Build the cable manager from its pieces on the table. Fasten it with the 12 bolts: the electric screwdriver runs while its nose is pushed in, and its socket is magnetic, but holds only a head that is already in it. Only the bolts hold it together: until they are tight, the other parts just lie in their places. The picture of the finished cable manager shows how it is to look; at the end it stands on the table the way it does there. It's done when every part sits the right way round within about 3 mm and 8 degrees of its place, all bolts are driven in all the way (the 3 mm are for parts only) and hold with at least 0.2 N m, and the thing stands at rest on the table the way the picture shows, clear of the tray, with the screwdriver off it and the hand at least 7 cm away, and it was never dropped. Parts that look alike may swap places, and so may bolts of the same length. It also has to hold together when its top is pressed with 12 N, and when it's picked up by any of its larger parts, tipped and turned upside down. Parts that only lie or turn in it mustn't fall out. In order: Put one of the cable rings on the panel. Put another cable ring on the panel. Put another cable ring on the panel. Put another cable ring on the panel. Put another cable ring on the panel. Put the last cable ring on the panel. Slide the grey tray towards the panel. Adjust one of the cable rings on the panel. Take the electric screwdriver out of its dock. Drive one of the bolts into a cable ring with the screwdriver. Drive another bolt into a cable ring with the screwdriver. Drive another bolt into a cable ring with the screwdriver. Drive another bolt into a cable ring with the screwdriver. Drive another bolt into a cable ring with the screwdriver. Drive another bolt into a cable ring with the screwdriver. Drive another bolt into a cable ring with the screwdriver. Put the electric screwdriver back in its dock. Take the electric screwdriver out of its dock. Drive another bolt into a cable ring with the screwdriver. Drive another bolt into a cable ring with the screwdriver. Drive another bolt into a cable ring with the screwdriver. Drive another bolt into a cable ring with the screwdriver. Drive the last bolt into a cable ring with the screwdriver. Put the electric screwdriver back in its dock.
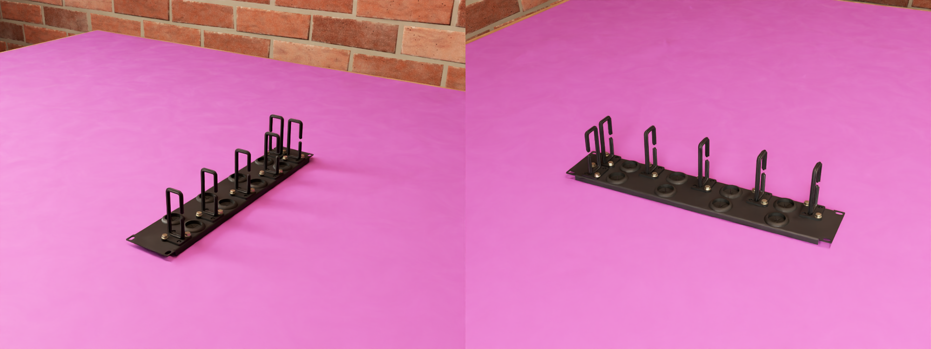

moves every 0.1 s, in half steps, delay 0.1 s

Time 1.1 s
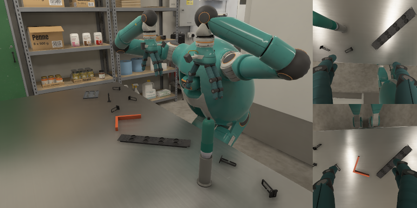C521 R492561518500600500552500415126t500425646i512574647m488574647e450536569 L539561439500600500448500585126t500575645i512426647m488426647e603537420

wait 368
R500496500 L500496500
R500484500 L500484500e501486502
R501468502498500501500e507466505 L501468502498500501500e505468503
R503454500e509450508 L501452502e507452505
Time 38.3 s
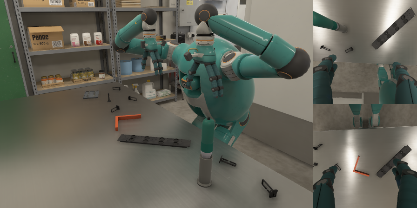C521 R492558518500600500552500415126t500425646i512574647m488574647e451535569 L539559439500600500448500585126t500575645i512426647m488426647e602536420

R503444500498500501500e512440511 L501444502e507442505
R501438502e516434513 L501438502500500503500e507436505
R501430502500500503500e520426518 L501432502e508432506
R501434502e524428519 L503434500e506432508
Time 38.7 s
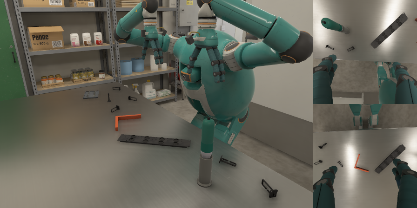C521 R493545518499600499552500415126t500425646i512574647m488574647e453522571 L540545439498600499448500585126t500575645i512426647m488426647e604524422

R501440502e526434522 L501440502e506436508
R500456500e529452523 L500454500e504448507
R497470497500500497500e529468520 L497470497e501462507
R495490497502500496500e524492514 L495490497500500497500e497480505
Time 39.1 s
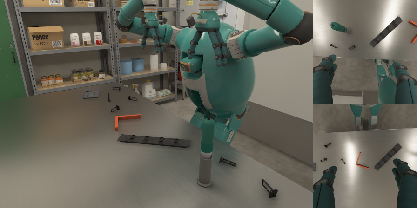C521 R493533518499600499552500415126t500425646i512574647m488574647e458506576 L540533439498600499448500585126t500575645i512426647m488426647e605509424

R496504498e516510507 L495504497502500496500
Le497502503
L500506500
R500502500
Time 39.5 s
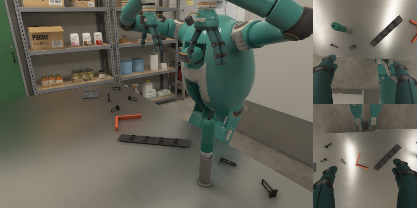C521 R492533518500600500552500415126t500425646i512574647m488574647e460507577 L539534439501600500448500585126t500575645i512426647m488426647e604508425

R499498498500500500500 L500496500
R500494500 B501500500
B510500500
B524501499
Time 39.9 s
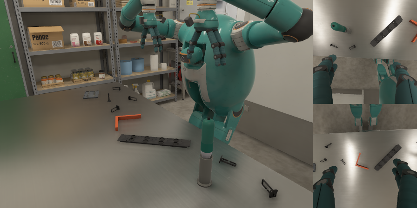C521 R492533518500600500552500415126t500425646i512574647m488574647e459507576 L539533438500600500448500585126t500575645i512426647m488426647e603509424

B536502498
B539502498
B530501499
B514501500
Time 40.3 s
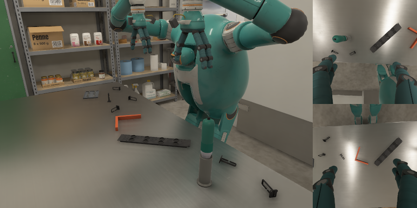C521 R477534508501600501552500414126t500425646i512574647m488574647e447507569 L524534429501600501448500586126t500575645i512426647m488426647e590509415

hold
hold
hold
hold
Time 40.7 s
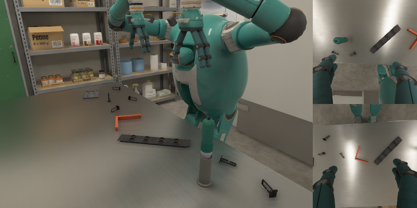C521 R479533509500600500552500414126t500425646i512574647m488574647e447507568 L526533430500600500448500586126t500575645i512426647m488426647e590509415

hold
hold
hold
hold
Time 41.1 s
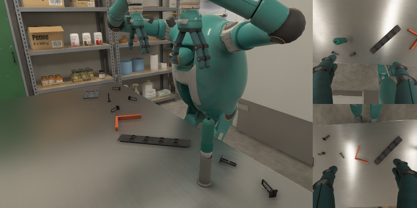C521 R479533509500600500552500414126t500425646i512574647m488574647e447507568 L525534430500600500448500586126t500575645i512426647m488426647e590509415

hold
hold
hold
hold
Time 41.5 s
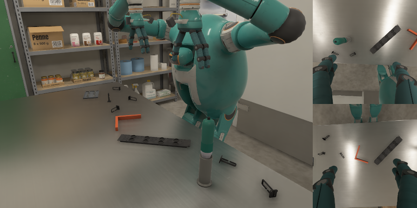C521 R478533509500600500552500414126t500425646i512574647m488574647e447507568 L525534430500600500448500586126t500575645i512426647m488426647e590509415

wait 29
Lt500497500i500503500m500503500
L505506496500494500500t500495502i500504502m500504502
L512512493500486500500t500488504i500509503m500509503e527486504
Re500500500 L520522486502472499500t500478505i500517504m500517504e549472512
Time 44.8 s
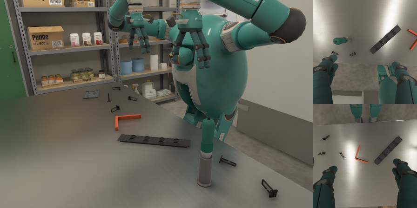C521 R478533509500600500552500414126t500425646i512574647m488574647e447507568 L525534429500600500447500585126t500573646i512428647m488428647e591509415

L529534481503460500500t500477504i500518504m500518504
L538536477503450503500t500477502i500518503m500518503
L542558476504444499500t500481500i500515501m500515501
L541552474504440499500t500485498i500513499m500513499
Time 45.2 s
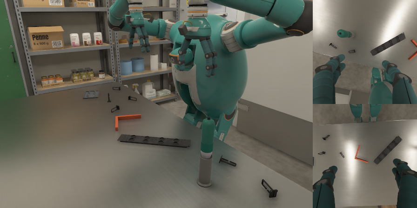C521 R479534509500600501552500414126t500425646i512574647m488574647e447507568 L532543425500600502422499563079t500545651i512449652m488449652e606503420

L541550474503438497500t500489497i500510498m500510498
L542552473503440497500t500526495i500482495m500482495
L544552469502440499500t500530496
L543552467502438499500
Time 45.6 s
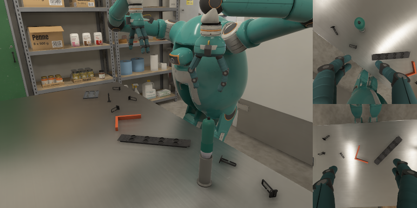C521 R478533509500600500552500414126t500425646i512574647m488574647e447507568 L540552420500600504404499528064t500538649i512457650m488457650e614498424

L540552470503440497500
L540552470503440497500
L541552468503440497500
L543550470503440497500i500499500m500499500
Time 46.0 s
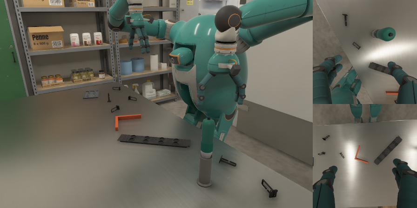C521 R478533509500600500552500414126t500425646i512574647m488574647e447507568 L549564413500600507402501482108t500564646i512438647m488438647e620492429

L544550474505440496500
L544548474503440495500
L542548473503440495500
L541550471503440495500
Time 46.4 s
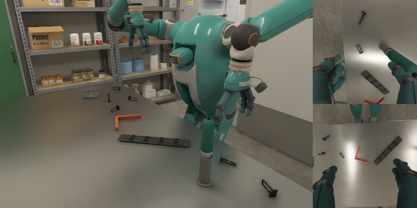C521 R478533509500600500552500414126t500425646i512574647m488574647e447507568 L558574407499600509419504441110t500564646i512437647m488437647e622489432

L541552471503440495500
L542552473503440495500
L544552472502440493500
L545552473502440493500
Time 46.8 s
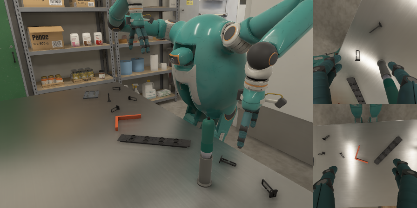C521 R478533509500600500552500414126t500425646i512574647m488574647e447507568 L568586401498599511454509412110t500564646i512437647m488437647e621489431

L545550476504442492500
L539546478503448495500
L530540480503454495500
L521528485502468496500
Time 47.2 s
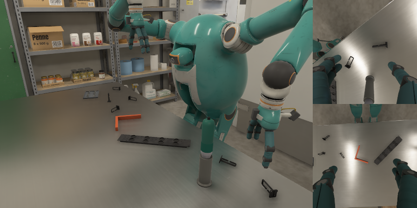C521 R478533509500600500552500414126t500425646i512574647m488574647e447507568 L577596396498599513495513401110t500564646i512437647m488437647e621493429

L512518493500480497500
hold
L502502499
L500500500500500500500
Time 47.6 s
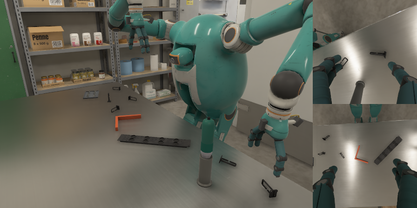C521 R478533509500600500552500414126t500425646i512574647m488574647e447507568 L580601394498599514513514402110t500564646i512437647m488437647e620495428

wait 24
L500502500
L500508500
L501518502
L503530503
L503540503
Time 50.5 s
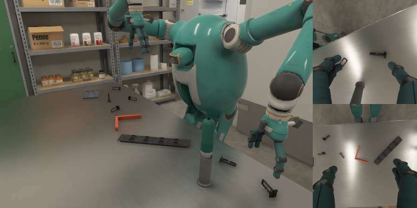C521 R478533509500600500552500414126t500425646i512574647m488574647e447507568 L580602394498599514513514402110t500564646i512437647m488437647e620496427

L500542503
L500538503
L498530501
L500520500
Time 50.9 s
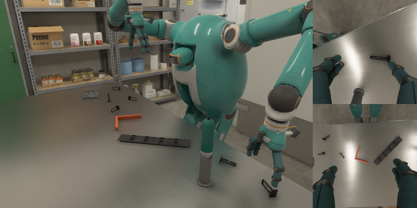C521 R478533509500600500552500414126t500425646i512574647m488574647e447507568 L580612395498599514513514402110t500564646i512437647m488437647e619502425

L500512497
L499506496
L501504494
L502504490
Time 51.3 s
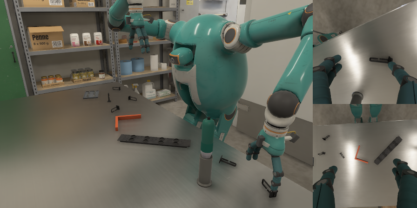C521 R478533509500600500552500414126t500425646i512574647m488574647e447507568 L580614394498599514513514402110t500564646i512437647m488437647e619504424

L503504487
L501504489
L501504489
L502504490t500499500
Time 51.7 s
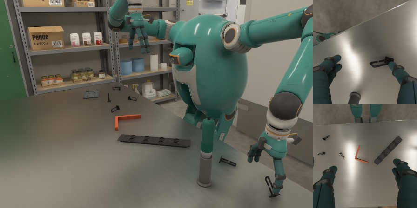C521 R478533509500600500552500414126t500425646i512574647m488574647e447507568 L581614392498599514513514402111t500565645i512437647m488437647e619505424

L502506493
L502508493
L501508492
L501508492
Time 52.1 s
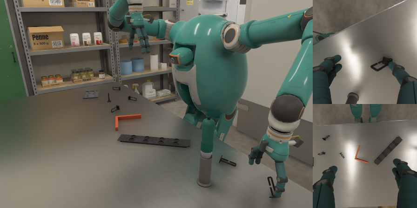C521 R478533509500600500552500414126t500425646i512574647m488574647e447507568 L581615390498599514513514402110t500565645i512437647m488437647e618507423

L501508492
L501508492
L502510493
L502508493
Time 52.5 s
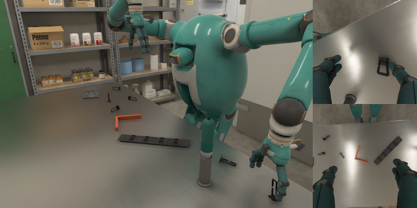C521 R478533509500600500552500414126t500425646i512574647m488574647e447507568 L581617388498599514513514402110t500564645i512437647m488437647e618510422

L502508496
L500504497
L501498494
L499486493
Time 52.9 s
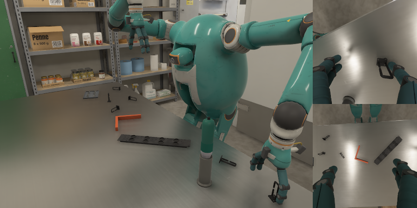C521 R478533509500600500552500414126t500425646i512574647m488574647e447507568 L582619387498599514513514402110t500564645i512437647m488437647e617511422

L501466492
L501446489500502500500t500493500i500506500m500506500
L501428489499508498500t500488500i500512500m500512500
L500424487499516498500
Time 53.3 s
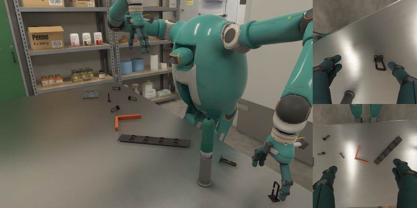C521 R478533509500600500552500414126t500425646i512574647m488574647e447507568 L582612385498599514512514402108t500563645i512438647m488438647e618507423

L500430484496528498500t500493500i500511500m500511500
L502446480496540498500t500496500i500512500m500512500
L502466477495548497500t500496500i500512500m500512500
L504488476496552495500t500494500i500512500m500512500
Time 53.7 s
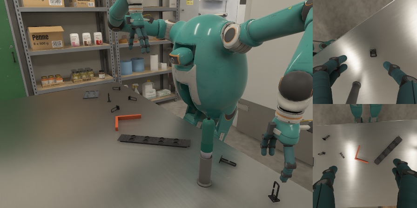C521 R478533509500600500552500414126t500425646i512574647m488574647e447507568 L582597382502599511493511401082t500552646i512452647m488452647e619499426

L499504480496550495500t500492500i500512500m500512500
L496514483495548494500t500491500i500512500m500512500
L496518485495544494500t500491500i500512500m500512500
L493518488496538495500t500489500i500512500m500512500
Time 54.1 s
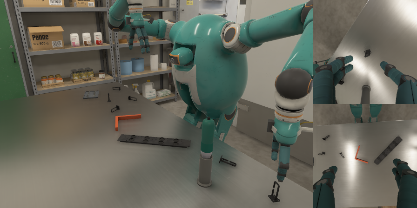C521 R478533509500600500552500414126t500425646i512574647m488574647e447507568 L582597377510599505453509412057t500543646i512468647m488468647e618503424

L494512492497528497500t500488500i500511500m500511500
L496508498499518498500t500488500i500505500m500505500
Lt500488500i500504500m500504500
L500502500t500498499i500503499m500503499
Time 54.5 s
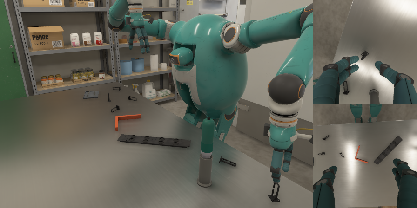C521 R478533509500600500552500414126t500425646i512574647m488574647e447507568 L581600376512599502439509422035t500531646i512479647m488479647e617505423

Lt500492497i500510497m500510497
Lt500484494i500515495m500515495
Lt500479492i500516494m500516494
Lt500486496i500509497m500509497
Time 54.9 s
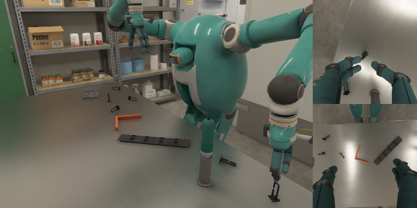C521 R478533509500600500552500414126t500425646i512574647m488574647e447507568 L581600375512599502438509422016t500520643i512487644m488487644e617505423

Lt500508505i500489504m500489504
hold
Li500487504m500487504
hold
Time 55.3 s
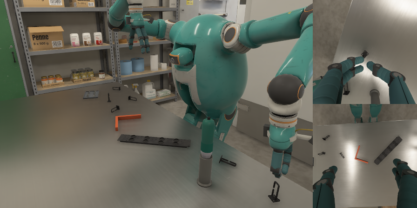C521 R478533509500600500552500414126t500425646i512574647m488574647e447507568 L581600376512599502438509422016t500518645i512485646m488485646e617505423

hold
L501504502
L499510506
L499522508500498500500
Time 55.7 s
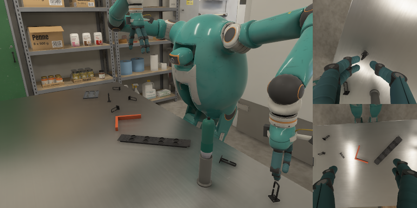C521 R478533509500600500552500414126t500425646i512574647m488574647e447507568 L581600376512599502438509422022t500520645i512481646m488481646e617505423

L500536510
L502540509
L501536507500498500500
L501526504
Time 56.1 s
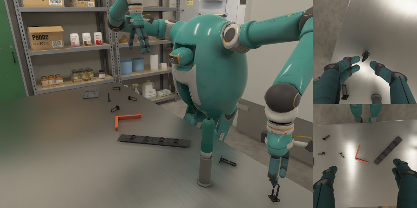C521 R478533509500600500552500414126t500425646i512574647m488574647e447507568 L581608378512599502439509421022t500520645i512481646m488481646e616509422

L500518500
L500510500
L500506500
hold
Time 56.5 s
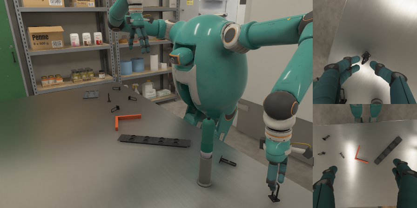C521 R478533509500600500552500414126t500425646i512574647m488574647e447507568 L581611378512599502440509421022t500520645i512481646m488481646e616510421

hold
Lt500496500i500504500m500504500
Lt500495500
Lt500495500i500504500m500504500
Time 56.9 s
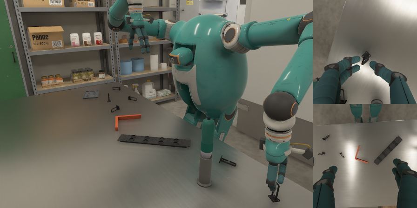C521 R478533509500600500552500414126t500425646i512574647m488574647e447507568 L581611378512599502440509421019t500518645i512482646m488482646e616511421

Lt500498500i500501500m500501500
Lt500497499i500502499m500502499
Lt500496498i500504499m500504499
hold
Lt500497499
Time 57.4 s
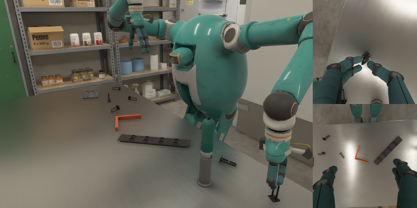C521 R478533509500600500552500414126t500425646i512574647m488574647e447507568 L581611378512599502440509421009t500513644i512487646m488487646e616511421

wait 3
Lt500499500i500501500m500501500
hold
hold
Lt500499500i500501500m500501500
hold
hold
Lt500499500i500501500m500501500
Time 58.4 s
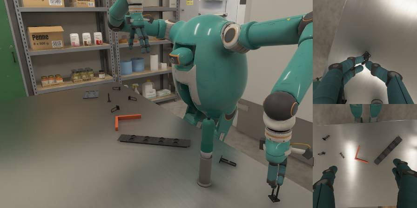C521 R478533509500600500552500414126t500425646i512574647m488574647e447507568 L581611378512599502440509421002t500509644i512490645m488490645e616511421

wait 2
Lt500499500i500501500m500501500
L500498500
L500494500
L500486500t500499500i500501500m500501500
L500480500
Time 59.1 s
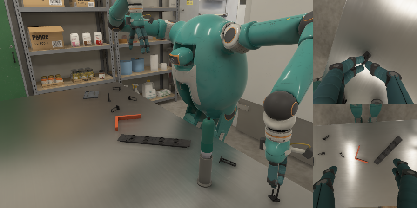C521 R478533509500600500552500414126t500425646i512574647m488574647e447507568 L581611378512599502440509421000t500508644i512490645m488491645e616510421

L498476501i500502500
L497478500t500499500m500501500
L499484498
L499492498t500498499
